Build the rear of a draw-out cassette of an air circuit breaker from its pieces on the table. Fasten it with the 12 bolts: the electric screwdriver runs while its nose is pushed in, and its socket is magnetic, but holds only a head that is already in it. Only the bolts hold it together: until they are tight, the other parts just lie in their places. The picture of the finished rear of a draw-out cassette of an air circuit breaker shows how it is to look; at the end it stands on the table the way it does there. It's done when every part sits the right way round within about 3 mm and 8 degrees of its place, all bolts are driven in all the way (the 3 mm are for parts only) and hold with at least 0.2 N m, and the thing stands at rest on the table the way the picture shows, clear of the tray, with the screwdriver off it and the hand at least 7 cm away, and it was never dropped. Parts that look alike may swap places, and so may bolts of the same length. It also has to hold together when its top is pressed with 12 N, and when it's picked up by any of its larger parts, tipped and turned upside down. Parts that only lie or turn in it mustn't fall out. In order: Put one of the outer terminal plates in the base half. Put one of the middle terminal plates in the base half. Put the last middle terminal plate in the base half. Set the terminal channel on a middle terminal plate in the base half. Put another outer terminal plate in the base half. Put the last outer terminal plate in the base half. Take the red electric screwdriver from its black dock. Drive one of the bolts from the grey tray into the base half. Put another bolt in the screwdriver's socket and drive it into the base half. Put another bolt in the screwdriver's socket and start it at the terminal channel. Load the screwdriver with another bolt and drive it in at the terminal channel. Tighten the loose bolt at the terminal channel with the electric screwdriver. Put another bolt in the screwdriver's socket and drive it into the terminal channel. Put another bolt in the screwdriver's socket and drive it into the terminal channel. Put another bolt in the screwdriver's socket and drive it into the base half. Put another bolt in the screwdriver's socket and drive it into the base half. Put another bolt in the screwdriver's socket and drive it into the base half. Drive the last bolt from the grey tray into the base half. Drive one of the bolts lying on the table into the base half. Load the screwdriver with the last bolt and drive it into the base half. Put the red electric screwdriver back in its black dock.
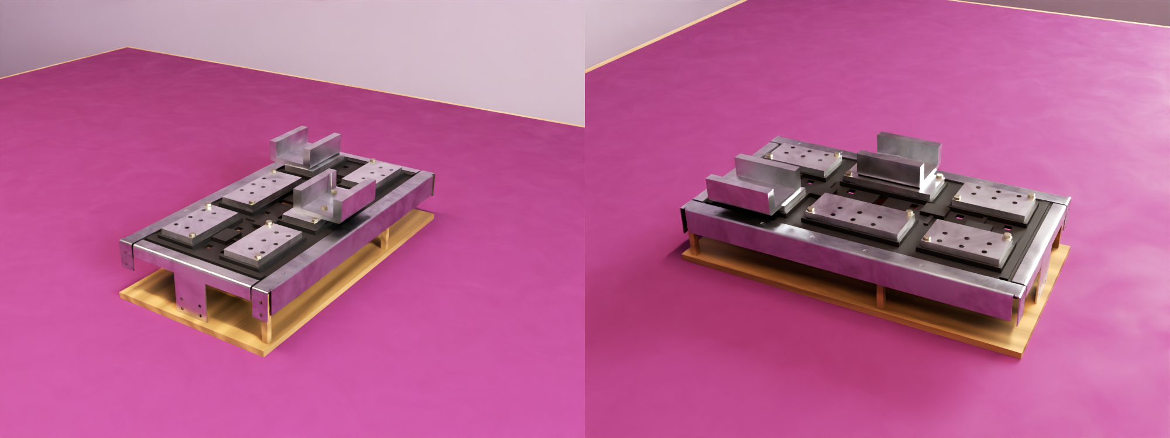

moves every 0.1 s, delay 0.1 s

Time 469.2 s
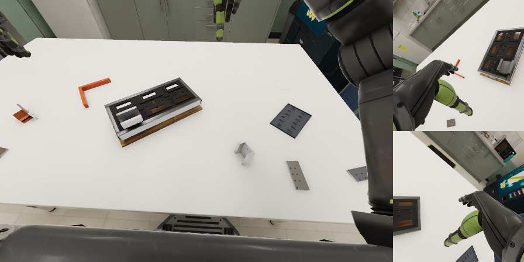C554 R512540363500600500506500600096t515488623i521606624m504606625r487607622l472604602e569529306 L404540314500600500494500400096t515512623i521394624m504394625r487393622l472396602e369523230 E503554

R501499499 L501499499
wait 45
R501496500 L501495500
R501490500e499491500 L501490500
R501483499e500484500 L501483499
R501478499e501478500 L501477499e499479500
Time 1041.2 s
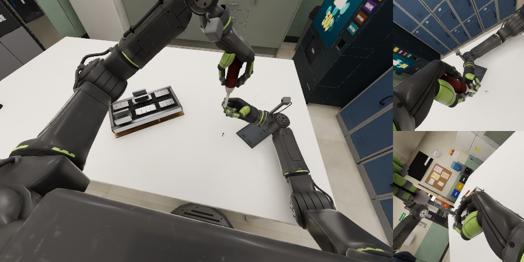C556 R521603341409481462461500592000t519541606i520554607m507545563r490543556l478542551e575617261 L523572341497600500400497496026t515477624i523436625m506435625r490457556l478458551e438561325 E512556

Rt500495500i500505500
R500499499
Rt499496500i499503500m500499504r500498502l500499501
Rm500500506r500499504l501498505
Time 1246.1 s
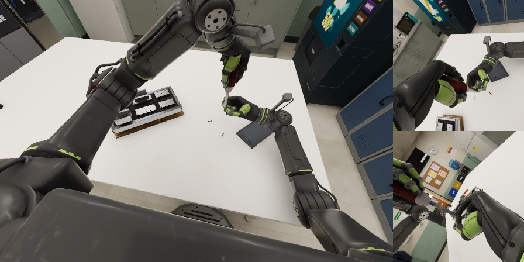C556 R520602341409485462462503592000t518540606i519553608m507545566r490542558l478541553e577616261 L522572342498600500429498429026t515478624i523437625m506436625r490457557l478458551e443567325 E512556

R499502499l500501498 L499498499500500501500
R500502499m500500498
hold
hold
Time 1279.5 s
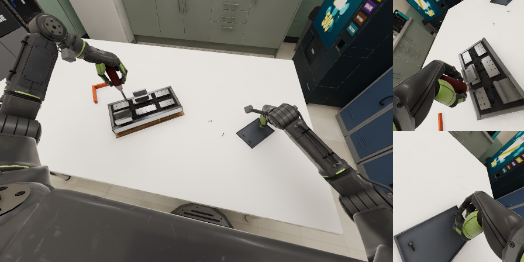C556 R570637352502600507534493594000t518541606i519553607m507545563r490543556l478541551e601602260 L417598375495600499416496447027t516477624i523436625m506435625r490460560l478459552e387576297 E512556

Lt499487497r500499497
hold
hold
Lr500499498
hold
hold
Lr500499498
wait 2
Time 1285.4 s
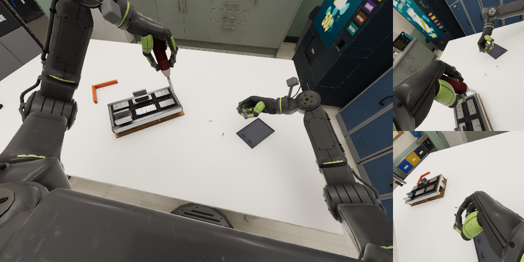C556 R537614344417545468475521594000t518541605i519554607m507545563r490543556l478541551e593606263 L475566354510600499413508451027t515478624i523436625m506435625r490457557l478458551e406573313 E512556

R484493495499497519500 L546487483500501496500
R485494495499498519500 L546487483500501496500
R485494495499499518500 L545487483501501496500
R486494496499499518500 L543488484501501496500t500486497
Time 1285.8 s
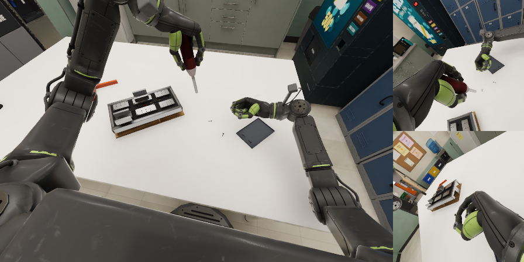C556 R531611343410523464467516593000t518541605i519553607m507545563r490543556l478541551e585612263 L493562349514599498413512452027t515478624i523437625m506435625r490457557l478458551e419572319 E512556

R486493496500499519500 L539488485500501496500
R487494496500500518500 L531490488500501497500
R487494496500500515500 L520494491
R489494496500500513500 L511496495
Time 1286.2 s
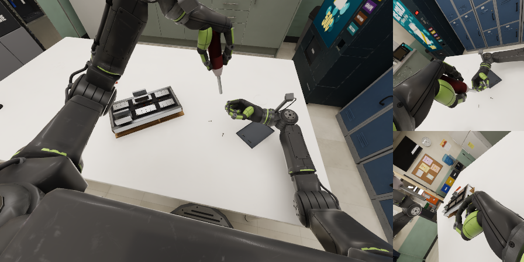C556 R524607341407494463462505592000t518541605i519553607m507545563r490543556l478541551e576617261 L512557342520598498413517454026t515478624i523437625m506435625r490457557l478458551e430569323 E512556

R492495497500500509500e492503498 L504497497
R495497498499500505500 L501498498500500499500
R497498499 L500498499
hold
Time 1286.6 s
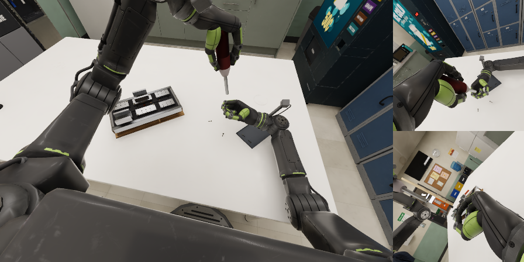C556 R521605340409481463462500592000t518541605i519553607m507545563r490543556l478541551e572619260 L515557341521598498413518454026t515478624i523437625m506435625r490457557l478458551e433569323 E512556

hold
hold
hold
hold
Lt501486497
hold
hold
hold
hold
hold
hold
hold
hold
hold
hold
Li499508497
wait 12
L500499498
L501500498500499501500
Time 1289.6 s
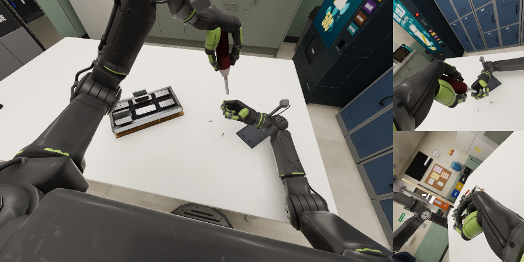C556 R520605340409481463462500592000t518541605i519553607m507545563r490543556l478541551e572619260 L515557341521598498413518454026t515478624i524437625m506436625r490457557l478458551e433569323 E512556

L502502499500497503500
L505506500500493505500
L508511501499490507500
L511517501499487510500
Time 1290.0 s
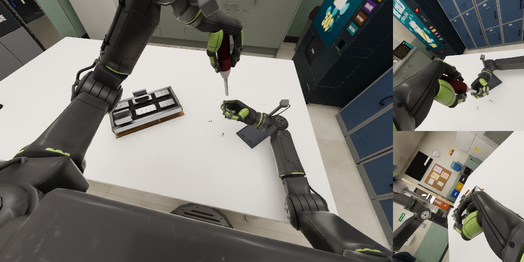C556 R520605340409481463462500592000t518541605i519553607m507545563r490543556l478541551e572619260 L516559341517599499415514450026t515478624i524437625m506436625r490457557l478458551e434568324 E512556

L513521501499484512500
L512521501500485511500
L509518501500488509500
L506512500500492505500
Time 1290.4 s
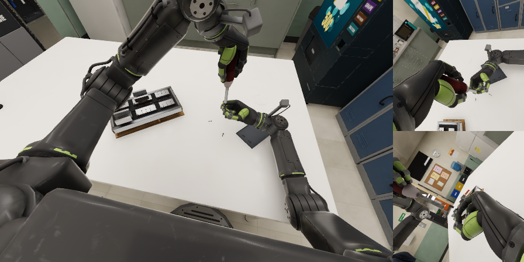C556 R520605340409481463462500592000t518541605i519553607m507545563r490543556l478541551e572619260 L521568342502600499426501433026t515478624i524437625m506436625r490457557l478458551e441566325 E512556

L503506499500496503500
L500502498
L500499498
hold
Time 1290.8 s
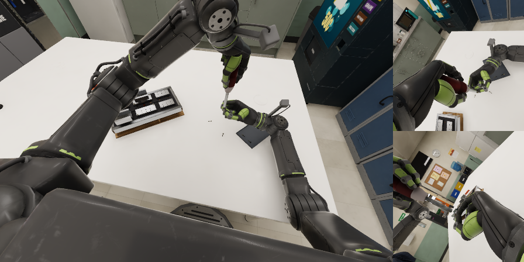C556 R520605340409481463462500592000t518541605i519553607m507545563r490543556l478541551e572619260 L522573342496600499432496427026t515478624i524437625m506436625r490457557l478458551e445566325 E512556

hold
L499499499
hold
L499498499
hold
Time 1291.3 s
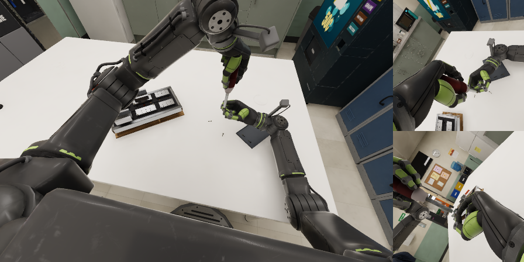C556 R520605340409481463462500592000t518541605i519553607m507545563r490543556l478541551e572619260 L523573342496600499432496427026t515478624i524437625m506436625r490457557l478458551e444566325 E512556

hold
hold
hold
hold
hold
Lt501486497
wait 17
Ri500497499
hold
Li499507498
hold
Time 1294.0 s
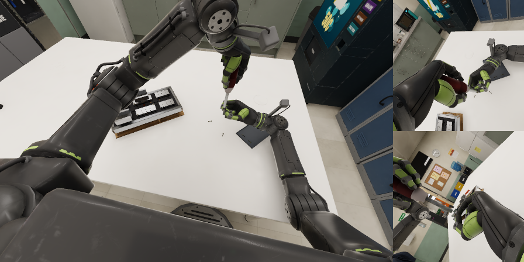C556 R520605340409481463462500592000t518541605i519554608m507545563r490543556l478541551e572619260 L523573342496600499432496427026t515478624i524437625m506436625r490457557l478458551e444566325 E512556

R500497500
R500495500499500500500e505498502
R501494501498500501500
R501494501e507496502
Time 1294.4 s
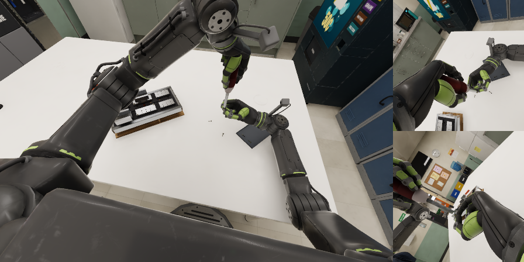C556 R520604341409480463462501592000t518541605i519554608m507545563r490543556l478541551e573618260 L523573342496600499432496427026t515478624i524437625m506436625r490457557l478458551e444566325 E512556

R500495500499500500500
R500496500
hold
R498499499
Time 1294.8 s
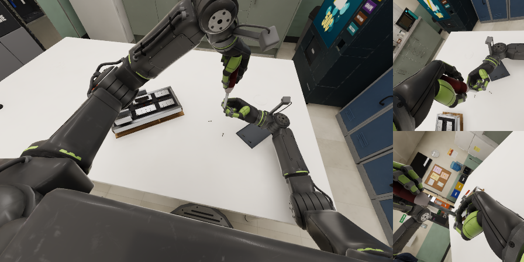C556 R521603341409479463462502592000t518542605i519554608m507545563r490543556l478541551e575617261 L523573342496600499432496427026t515478624i524437625m506436625r490457557l478458551e444566325 E512556

R498499498t500502500i501495497
R499499497
R500499499
Rt500503499
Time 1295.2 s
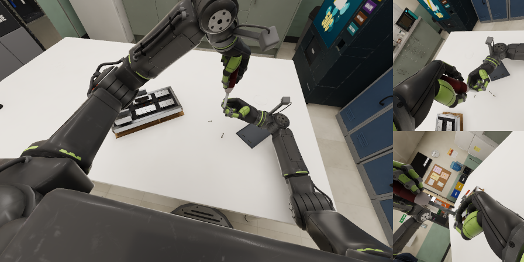C556 R520603341409479463462502592000t518542605i519552607m507544563r490543556l478541551e575618261 L523573342496600499432496427026t515478624i524437625m506436625r490457557l478458551e444566325 E512556

Ri501496498
hold
hold
hold
Rt500504498
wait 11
Rt500501499i500499498m500500502r500499502l500500501
Rt500497501i499503500m500499507r500499504l501498506
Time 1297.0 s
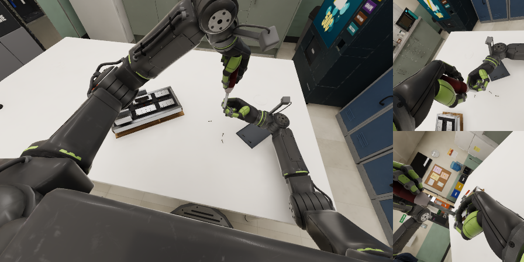C556 R520603341409479463462502592000t518542605i519552608m507544563r490543556l478541551e575618261 L523573342496600499432496427026t515478624i524437625m506436625r490457557l478458551e444566325 E512556

Rt500494501i499505500m500499509r500498506l501498507
Rm500499508
Ri500503500r500500502l500500504
Rt500496500i500503500r500500502l500500502
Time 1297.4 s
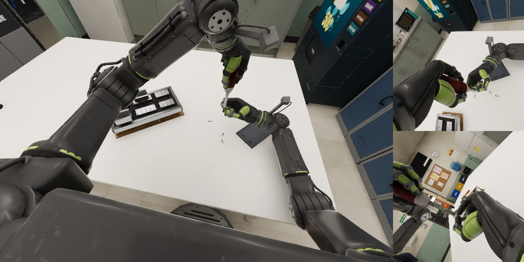C556 R520603341409479463462502592000t518537606i518557608m507543572r490541562l479539558e575618261 L523573342496600499432496427026t515478624i524437625m506436625r490457557l478458551e444566325 E512556

Rm500501501r500500502
R501500500
R504502501r500500502
R507503502
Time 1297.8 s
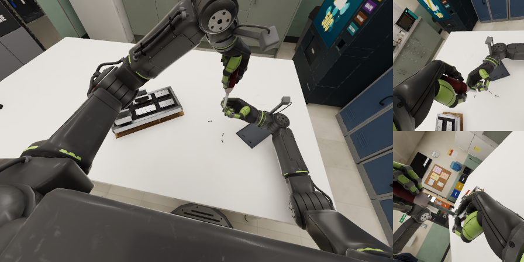C556 R521603341409479463462502592002t518534606i519560608m507544574r490541564l478539560e575618261 L523573342496600499432496427026t515478624i524437625m506436625r490457557l478458551e444566325 E512556

R509504503
R510505503r500499501
R508503503
R505501502
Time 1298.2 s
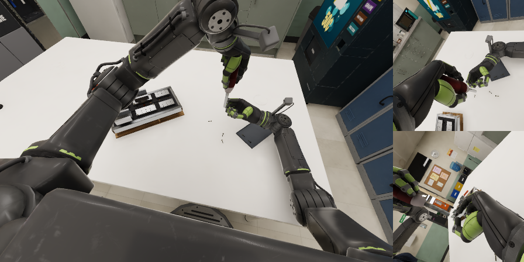C556 R525606343409479463462502592003t518534606i519560608m507544574r490540566l479539560e575616262 L523573342496600499432496427026t515478624i524437625m506436625r490457557l478458551e444566325 E512556

hold
hold
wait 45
L499497499
L499495499
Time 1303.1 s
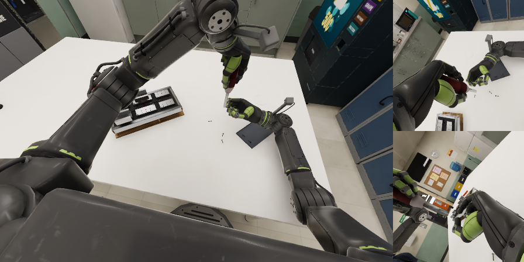C556 R526606343409479463462502592003t518534606i519560608m507544574r490540566l479539560e576616263 L523573342496600499432496427026t515478624i524437625m506436625r490457557l478458551e444566325 E512556

L495491500500501500500
L488488501500502500500e485488502
L477487503500503500500
R499499499 L465488505500505500500e467494498
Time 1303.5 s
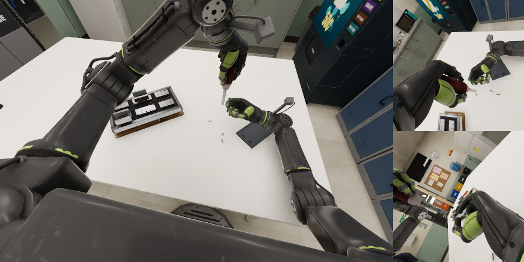C556 R526606343410479463462502592003t518534606i519560608m507544574r490540566l479539560e575616263 L519569343496600499430496428026t515478624i524437625m506436625r490457557l478458551e442563325 E512556

L457490507500507500500
L452494509500508500500
L451496508500507500500
L451495508500507500500
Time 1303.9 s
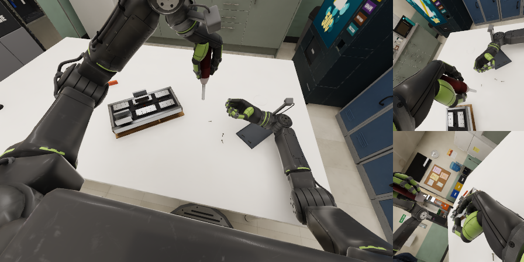C556 R526606343409479463462502592003t518534606i519560608m507544574r490540566l479539560e576616263 L501567346496600500423497436026t515478624i524437625m506436625r490457557l478458551e426563323 E512556

L453495507500507500500
L453497507500506500500
L452497508500507500500
L450497509499507501500
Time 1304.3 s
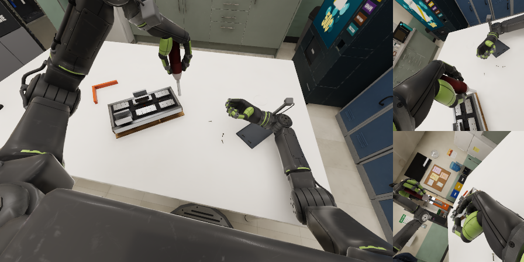C556 R526606343409479463462502592003t518534606i519560608m507544574r490540566l479539560e576616263 L480566350496600501417497444026t515478624i524437625m506436625r490457557l478458551e410565317 E512556

L453496509499507501500
L459497507500506500500
L471498505500505500500
L482498503500503501500
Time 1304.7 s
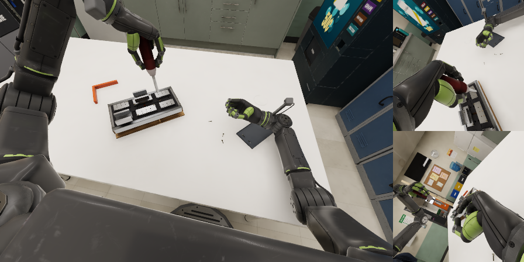C556 R526606344409479463462502592003t518534606i519560608m507544574r490540566l479539560e576616263 L461566354497600501412497452026t515478624i524437625m506436625r490457557l478458551e398566310 E512556

L491497501500502501500
L497497500
hold
L500498499
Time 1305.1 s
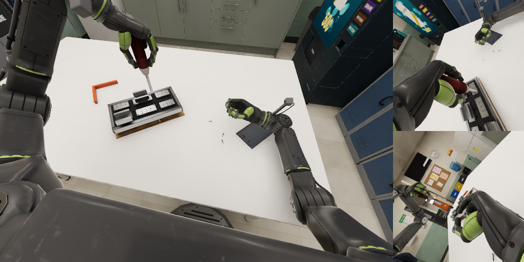C556 R526606344409479463462502592003t518534606i519560608m507544574r490540566l479539560e576616263 L457566355496600500411496455026t515478624i524437625m506436625r490457557l478458551e396566308 E512556

hold
hold
hold
hold
hold
hold
hold
hold
hold
hold
hold
hold
hold
hold
hold
hold
hold
hold
hold
hold
Li498508498
hold
hold
Lt501485497
hold
hold
hold
hold
hold
hold
hold
hold
hold
hold
hold
hold
hold
Lm500507498
hold
Li499507498
Lm500507497
hold
Lt500485497
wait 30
R501499498500500499500
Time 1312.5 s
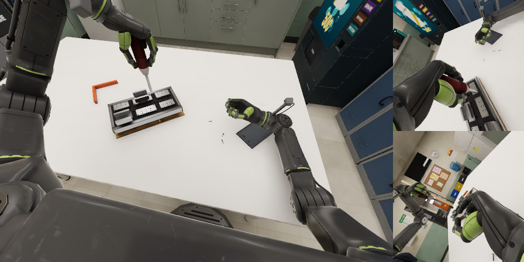C556 R526606344409479463462502592003t518534606i519560608m507544574r490540566l479539560e576616263 L457566355496600500411496455026t515478624i523437625m507436625r490457557l478458551e396566308 E512556

R501498498500500497500t500499500i499501500
R501498497499500491500
R502498495498500482500i500502500
R502500492497500471500i500501500
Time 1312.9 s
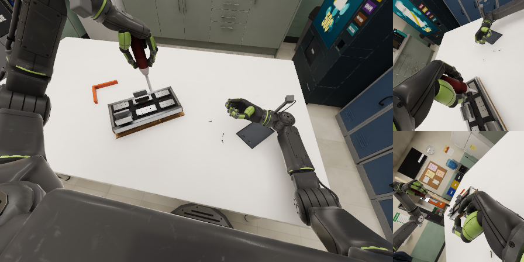C556 R526607343408488463462508592004t518533606i518560608m507544574r490540566l479539560e578615263 L457566355496600500411496455026t515478624i523437625m507436625r490457557l478458551e396566308 E512556

R502502490497502463500t500499500i500501500
R501506489497505458500
R500510487497507456500t500498500i500501500
R499514486498510457500
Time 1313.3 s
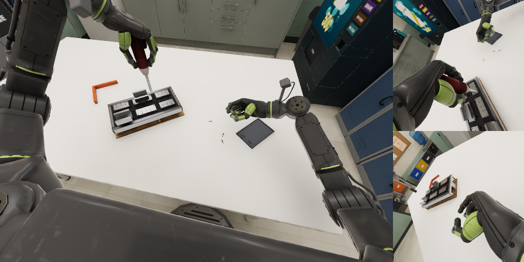C556 R526611339413537467477530593005t517533606i518562608m507544574r490540566l479539560e593607261 L457566355496600500411496455026t515478624i523437625m507436625r490457557l478458551e395566308 E512556

R499518485499513457500
R499520485501516458500
R499521486504518459500
R498523487506519461500
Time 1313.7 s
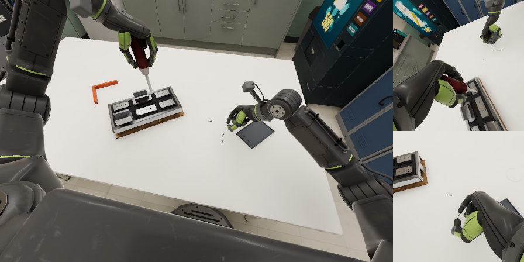C556 R527620334442578478512535593007t517531606i518562608m507544574r490540566l479539560e600598266 L457566355496600500411496455026t515478624i523437625m507436625r490457557l478458551e395566308 E512556

R497525488508520463500
R496523490509518468500
R497520491508514475500
R498514494505509484500
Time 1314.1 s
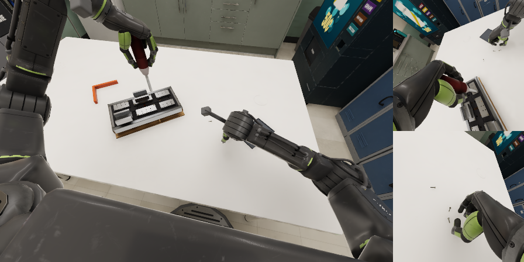C556 R527632330491600501553504585007t517531606i518562608m507544574r490540566l479539560e588599276 L457566355496600500411496455026t515478624i523437625m507436625r490457557l478458551e396566308 E512556

R499508496502505492500
R500503498501502497500 Lm499507497
hold
hold
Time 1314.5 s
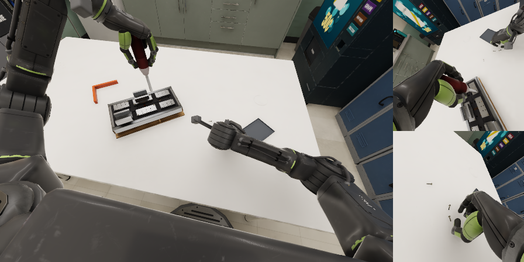C556 R527635329502600505559495581007t517531606i518562608m507544574r490540566l479539560e582601278 L457566355496600500411496455026t515478624i523437625m506436625r490457557l478458551e396566308 E512556

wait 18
R500500499
R500503499500501500500 Li500507498
R499505499
R499505499500502500500t500501500
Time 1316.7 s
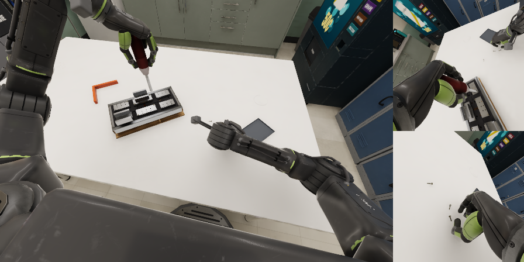C556 R527635329502600504559495581007t517531606i518562608m507544574r490540566l479539560e581601278 L457566355496600500411496455026t515478624i523437625m506436625r490457557l478458551e396566308 E512556

R498505499
R498505499500501500500
R499505500500501500500
R499504500500502501500
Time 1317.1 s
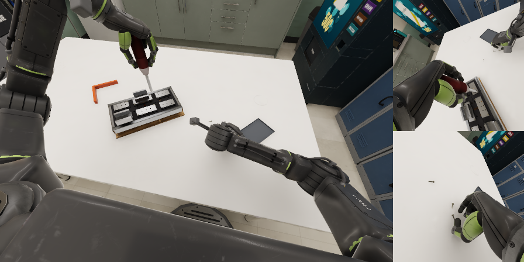C556 R526639329503600504561495579006t518532606i518562608m507544574r490540566l479539560e580602278 L457566355496600500411496455026t515478624i524437625m506436625r490457557l478458551e396566308 E512556

R499504499
R499504499500501500500
R500504499500501500500 Li498507498
R500504499500501500500
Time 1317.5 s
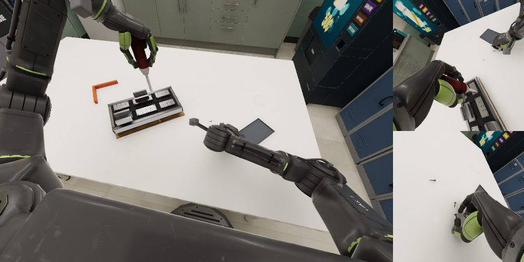C556 R525641329502600504562496578006t518532606i518562608m507544574r490540566l479539560e579603277 L457566355496600500411496455026t515478624i524437625m506436625r490457557l478458551e396566308 E512556

R500504499
R500503499
R501502499
hold
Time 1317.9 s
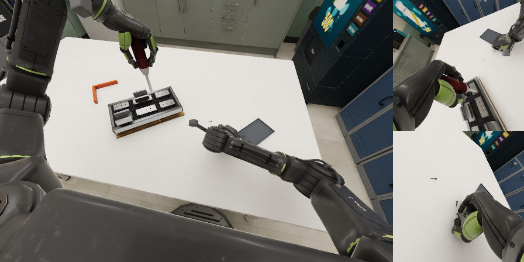C556 R525643329502600503563496578006t518532606i518562608m507544574r490540566l479539560e578604277 L457566355496600500411496455026t515478624i523437625m506436625r490457557l478458551e396566308 E512556

Rt500500501
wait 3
Rt500502499i500498499r500500499l500500499
R501501499t500504498i500496498m500500497r500500497l500500497
Rt501506498i501494498l501500497
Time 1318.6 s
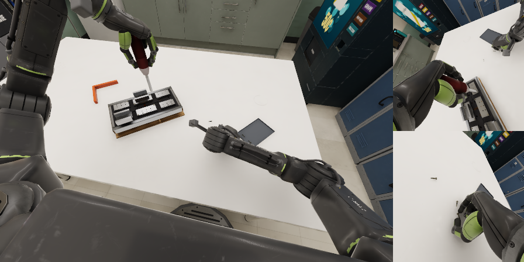C556 R525643329502600503563496578005t518533606i518561607m507544574r490540566l479539559e578604277 L457566355496600500411496455026t515478624i523437625m506436625r490457557l478458551e396566308 E512556

Rm500500497r500500497
Rt500504499m500500497r500500497l501501498
R500500499i500498499m500500497l501500498
R500501499t500502500i500498500m500500497r500500497l500500498
